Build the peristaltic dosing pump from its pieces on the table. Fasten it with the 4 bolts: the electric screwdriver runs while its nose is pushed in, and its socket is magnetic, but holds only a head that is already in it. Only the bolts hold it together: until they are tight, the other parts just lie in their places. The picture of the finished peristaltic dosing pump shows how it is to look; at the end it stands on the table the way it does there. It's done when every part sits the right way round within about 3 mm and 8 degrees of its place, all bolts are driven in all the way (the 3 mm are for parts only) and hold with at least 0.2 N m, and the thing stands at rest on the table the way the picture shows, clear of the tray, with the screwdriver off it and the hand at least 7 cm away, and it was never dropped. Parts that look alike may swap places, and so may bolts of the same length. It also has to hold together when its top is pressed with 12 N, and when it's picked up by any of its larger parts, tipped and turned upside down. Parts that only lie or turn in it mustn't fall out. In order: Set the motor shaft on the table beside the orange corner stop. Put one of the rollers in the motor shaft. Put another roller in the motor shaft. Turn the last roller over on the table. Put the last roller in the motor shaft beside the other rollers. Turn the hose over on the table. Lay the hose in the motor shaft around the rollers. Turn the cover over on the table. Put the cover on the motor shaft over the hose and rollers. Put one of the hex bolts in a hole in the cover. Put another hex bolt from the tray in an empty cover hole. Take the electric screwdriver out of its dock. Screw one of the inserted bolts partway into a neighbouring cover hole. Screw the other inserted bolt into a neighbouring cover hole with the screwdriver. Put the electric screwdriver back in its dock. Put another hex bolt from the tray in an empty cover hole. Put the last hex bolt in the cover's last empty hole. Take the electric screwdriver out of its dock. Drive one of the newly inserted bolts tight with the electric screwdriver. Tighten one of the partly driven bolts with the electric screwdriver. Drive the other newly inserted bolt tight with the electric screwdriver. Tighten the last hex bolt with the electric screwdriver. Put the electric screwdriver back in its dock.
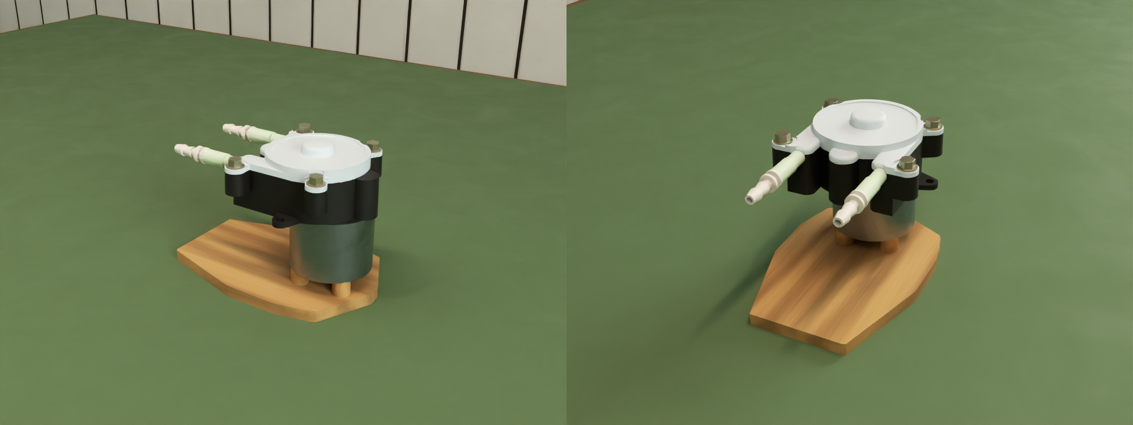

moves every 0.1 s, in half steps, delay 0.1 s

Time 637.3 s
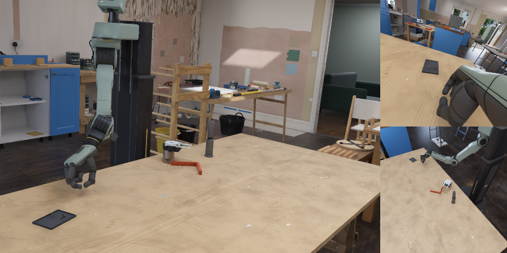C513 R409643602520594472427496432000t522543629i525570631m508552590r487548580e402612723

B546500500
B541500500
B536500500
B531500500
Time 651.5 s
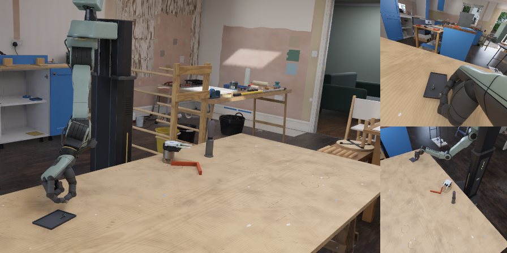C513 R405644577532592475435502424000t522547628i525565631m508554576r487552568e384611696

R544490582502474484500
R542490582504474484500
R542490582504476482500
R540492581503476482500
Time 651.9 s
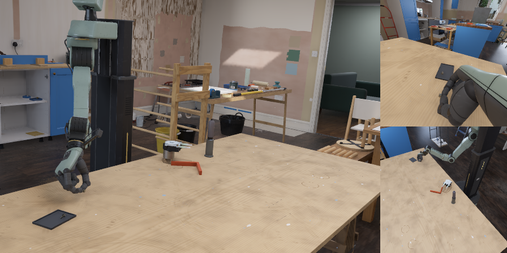C513 R414641596546587483451509413000t522547629i525565631m508554576r487552568e381622709

R540494581502474484500
R540494581504474484500
R540494581503474482500
R540492581503474482500
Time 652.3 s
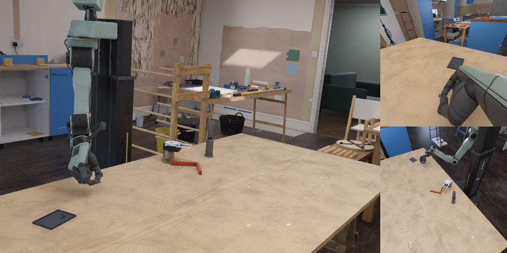C513 R423639614558581493469514406000t522547629i525565631m508554576r487552568e379629721

R541488579503476482500
R543488580503476482500
R544490582504474484500
R542490582504474484500
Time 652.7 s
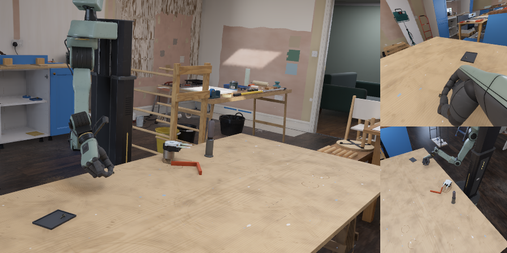C513 R433637632568573505488517402000t522547629i525565631m508554576r487552568e376634731

R540490581503474482500
R538492580503476482500
R540492581502476484500
R543490580502474484500
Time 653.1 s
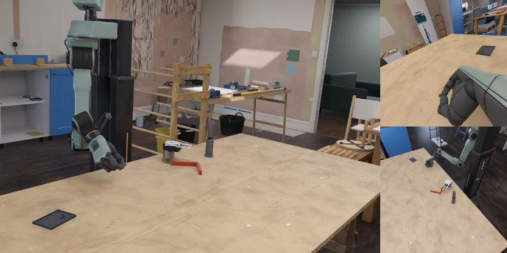C513 R442635651574565518508519402000t522547629i525565631m508554576r487552568e375636741

R543490580502474484500
R545490581503476482500
R546488583503476482500
R546488583502476484500
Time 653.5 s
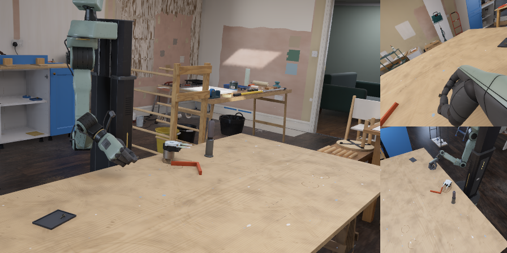C513 R451632669576556533528517405000t522547629i525564631m508554576r487552568e373638750

R544490582502474484500
R540490581503474482500
R540488581503476482500
R542490582502476484500
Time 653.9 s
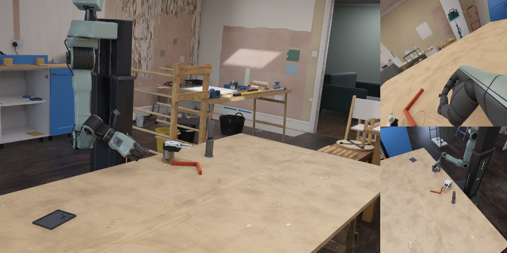C513 R461629688575546547547513413000t522547629i525564631m508554576r487552568e371639757

R543490580502476484500
R543490580502476484500
R543488580502476484500
R540490577502476484500
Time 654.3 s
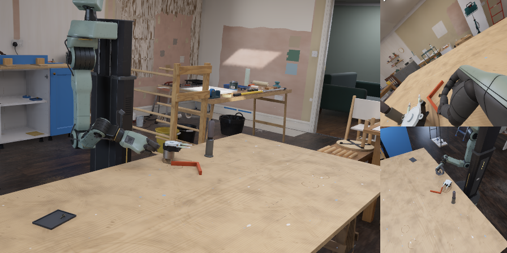C513 R470626706570538561563507423000t522547629i525564631m508554576r487552568e370639762

R534494568503480486500
R530496556502484488500
R525496543502488490500
R516496527500492494500
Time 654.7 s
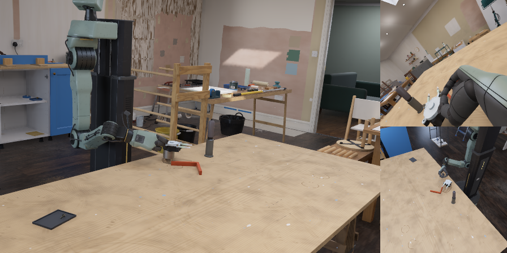C513 R477625721564530571574501432000t522547629i525564631m508554576r487552568e368640764

R507498511501496498500
hold
hold
hold
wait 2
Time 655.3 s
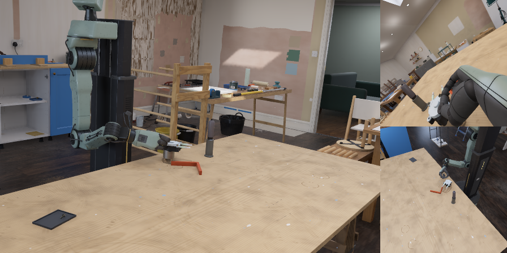C513 R478624723563529572576500434000t522547629i525564631m508554576r487552568e369640764

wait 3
Rt501505497
R502506505
R507516511
R507522511
R504522508
R501516503
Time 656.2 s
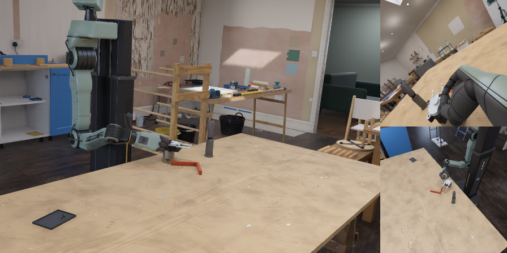C513 R479627725562529572576500435000t522547629i525564631m508554576r487552568e368640765

hold
hold
hold
hold
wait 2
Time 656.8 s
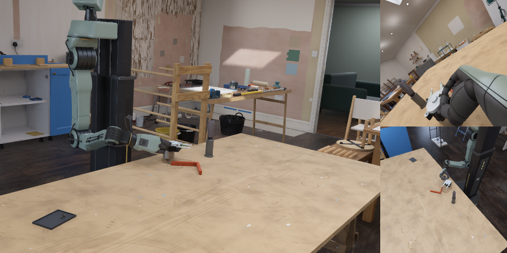C513 R480629725563529572576500434000t522547629i525564631m508554576r487552568e367639766

hold
R500502500
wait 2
R500502500
hold
R500502500
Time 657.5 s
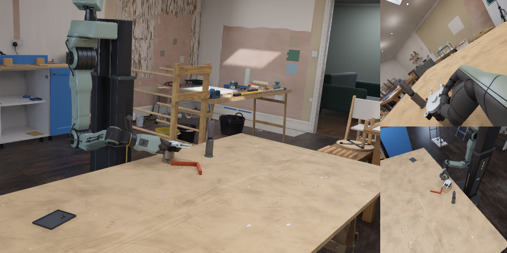C513 R480630725563529572576500435000t522547629i525564631m508554576r487552568e367639766

R499502502
R499504502
Rt501505498
R500500500
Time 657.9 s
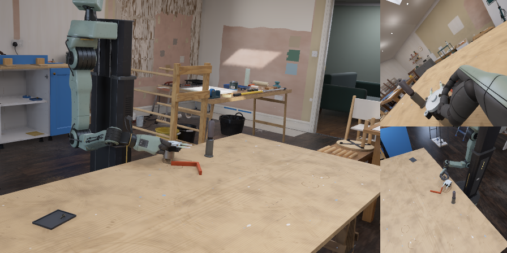C513 R479630726563529572576500434000t523547629i525564631m508554576r487552568e367639766

hold
hold
hold
hold
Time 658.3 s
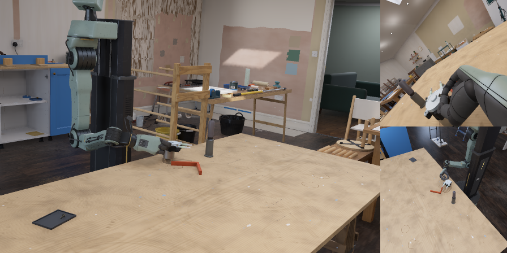C513 R479630726563529572576500434000t523547629i525564631m508554576r487552568e367639766

hold
hold
hold
hold
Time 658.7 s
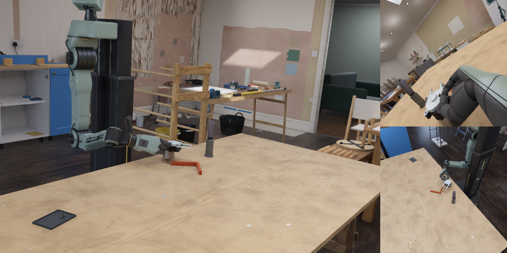C513 R479630726563529572576500434000t523547629i525564631m508554576r487552568e367639766

Rt500504498i501496497
Rt500501499i500499499
Rt500499500i500501500
hold
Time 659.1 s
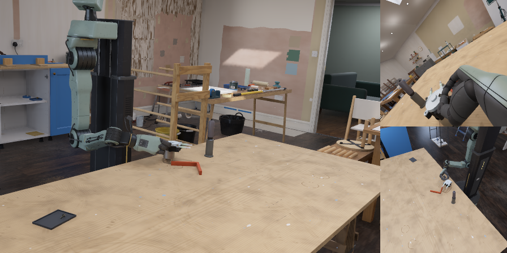C513 R479630726563529572576500434000t523547629i525564631m508554576r487552568e367639766

Rt500498500i500501500
Rt500498500i500502500m500500501r500500501
Rt500496500i499505500m500499503r500499502
Rt500493500i499508500m500499507r500498506
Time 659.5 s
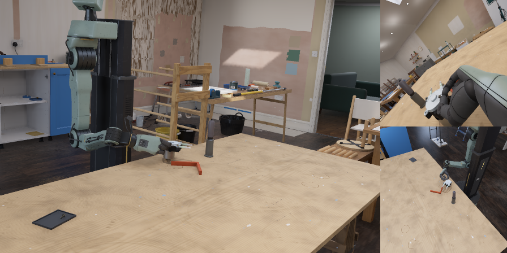C513 R479630726563529572576500434000t523545629i525566631m508554576r487552568e367639766

Ri499507500m500498509r500499506
Rm500499508r500499507
Rm500500506r500499506
Rm500500503r500498505
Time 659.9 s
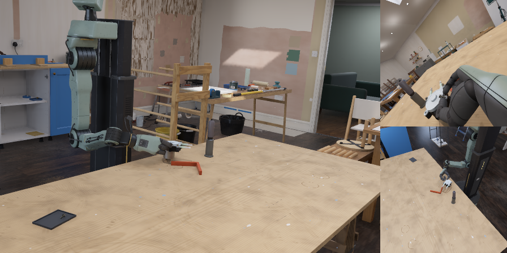C513 R479630726563529572576500434005t523539629i524574631m508552585r487550575e367639766

Rm500501502
Rm500501502
hold
hold
hold
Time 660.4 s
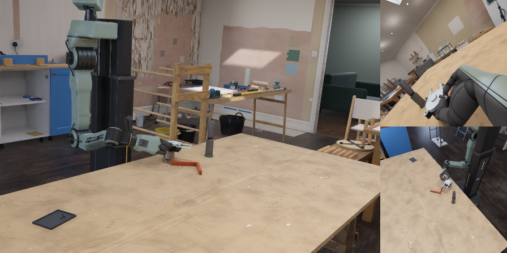C513 R479630726563529572576500434006t523538629i524574631m508553590r487548579e367639766

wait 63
R500498500499500502500
R503490503494506511500
R505480508488510521500t500501500i500498500
R507478511487512523500i500498499
R508482512489510519500t500505498i501495498m500500497r500500498
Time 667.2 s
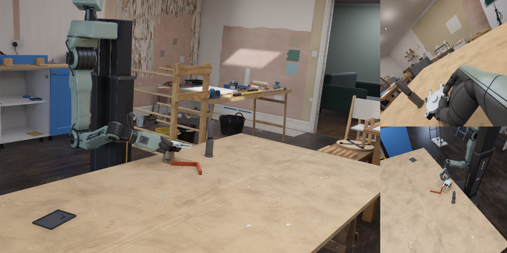C513 R480628726563537568573504432006t523538629i524574631m508553590r487548579e367639766

R508490512493506512500t501510496i502491496m500499496r500500496
R509496510t501511495i502491495
R507502509t501512495i502489495m500500496r500500496
R504506508t501510496i501491496m500500496r500500497
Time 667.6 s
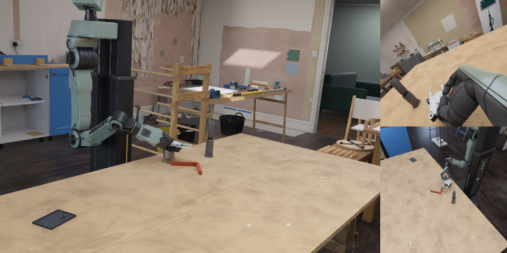C513 R482626728562547563568507427000t523547625i526565627m508552586r487548576e368640765

R500506504t501509497m500500496r500500497
Ri501493498m500500496r500501497
Rt499495503i499505504m500500507r500500507
Rr500500507
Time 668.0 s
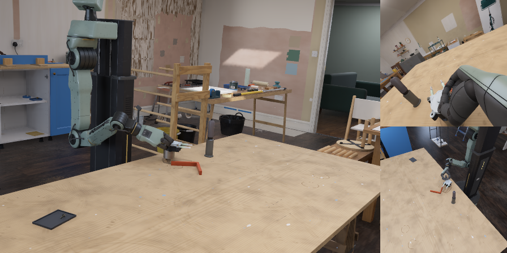C513 R482627730562547563569507428000t523549626i526563627m508552581r487549572e367640765

hold
Rt500498501r500500502
R502502501
hold
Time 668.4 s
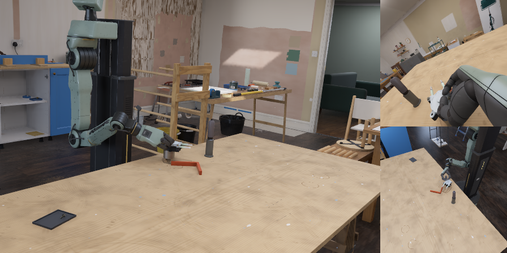C513 R482627729562547563569507428000t522545628i525568631m508552589r487548579e367640765

R500502500
R499502497
R501504498
R500504500
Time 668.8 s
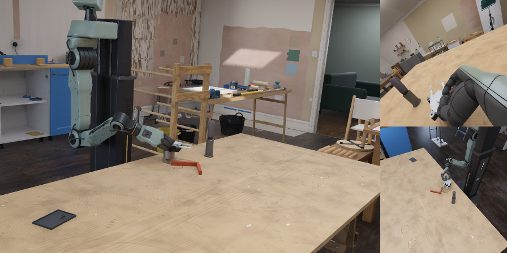C513 R482628729562547563569507428000t522544629i525568631m508552589r487548580e367640765

hold
R500502500
R502502501
R502502501
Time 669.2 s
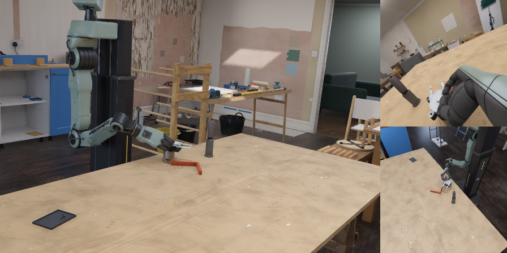C513 R483628729562547563569507428000t522544629i525568631m508552589r487548580e367639766

R500502500
R498502499
R498502499
R500504500
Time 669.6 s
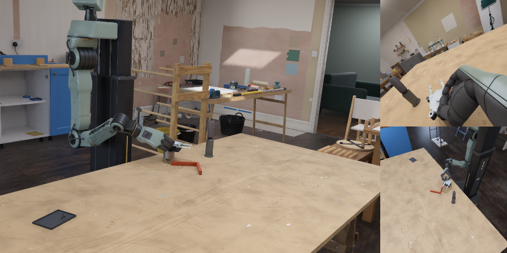C513 R483629729562547563569507428000t522544629i525568631m508552589r487548580e367639766

R500500500
hold
hold
hold
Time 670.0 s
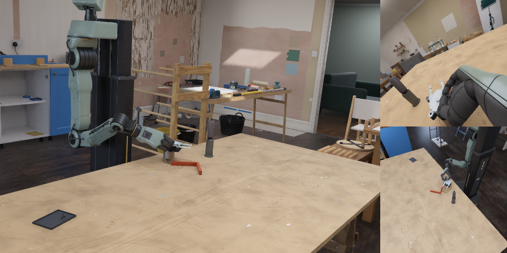C513 R483629729562547563569507428000t523545628i525568631m508552589r487548580e367639766

hold
hold
hold
R499500497498500499500
R498498495
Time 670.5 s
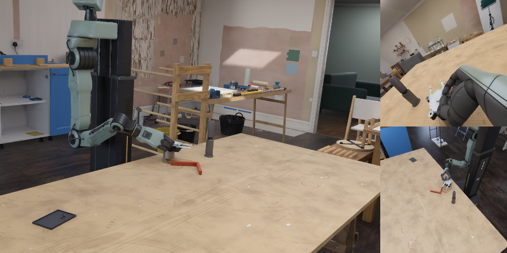C513 R483629729562547563569507428000t523545628i525568631m508552589r487548580e367639766

R498498495
R498498495
R497498497
R497498497
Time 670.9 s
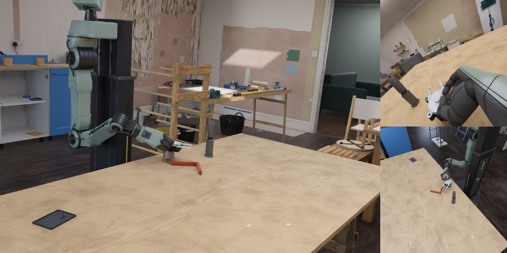C513 R482628728562547562569506427000t523545628i525568631m508552589r487548580e367640766

R497500497
R497500497
R495500496499500502500
hold
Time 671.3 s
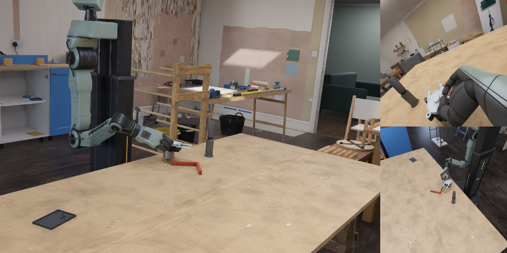C513 R481628727562547563569506427000t522545628i525568631m508552589r487548580e367640766

R497500497
R497500497
R497500497
R499502497
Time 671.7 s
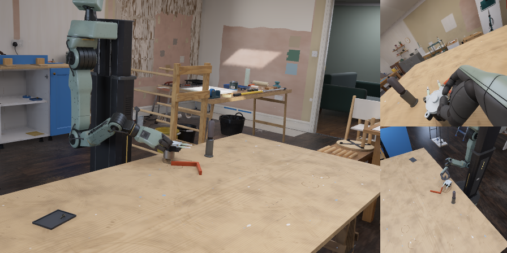C513 R481628727562548562568506427000t522545628i525568631m508552589r487548580e367640765

R499502497
R499502497
R498502499
R498502499
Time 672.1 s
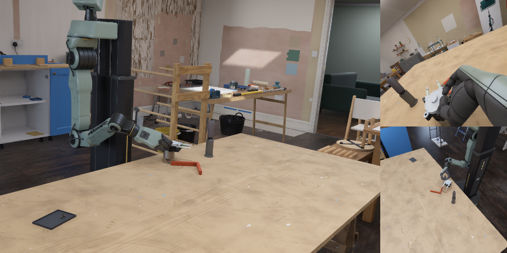C513 R480629726562548562569506427000t522545628i525568631m508552589r487548580e367640765

R498502499
R499502497
hold
hold
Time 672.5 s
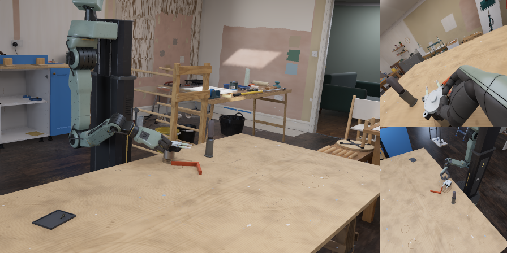C513 R480629726562548562569506427000t523544629i525568631m508552589r487548580e367639766

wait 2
Rt499499500i499501500
R500496500t499496500i499504500
R498492499
R491492490t500497500i500502500
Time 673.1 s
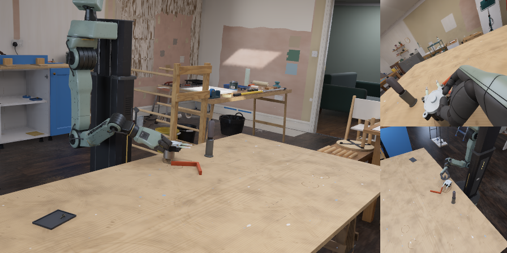C513 R480629726562548562569506427000t522542629i524571631m508552589r487548580e367640765

R482494479t501500500
R479498471i500499500
R478502468
R480502473t500501500
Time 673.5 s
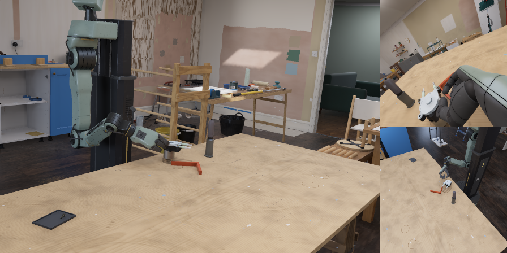C513 R476628721562548562568506427002t522541629i524571631m508552589r487548580e368640765

R482502479
R490502488
hold
hold
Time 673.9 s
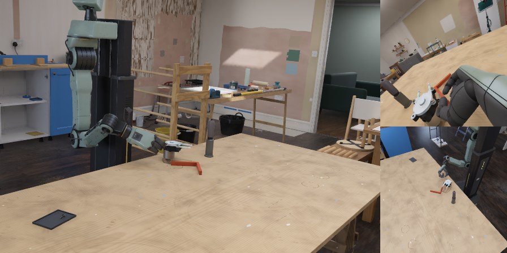C513 R473628717562548562568506427001t522542629i524571631m508552589r487548580e369640764

hold
hold
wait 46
R498492493
R497480484497498501500
